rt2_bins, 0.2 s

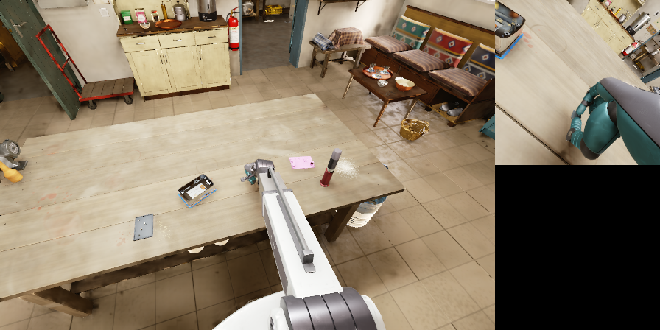R 703 -55 37, 0 -1 -100, 99 10 0, 0, tips 18 36 104, 19 58 104, 7 33 75, -8 29 68, -17 31 60. Base. Camera 30 149 905, 65 -19 -73, -27 -96 0

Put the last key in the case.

0 128 144 131 126 128 157 255 128 128 128 128 128 128 128 128 128 128 128 128 128 128 128 128 128 128
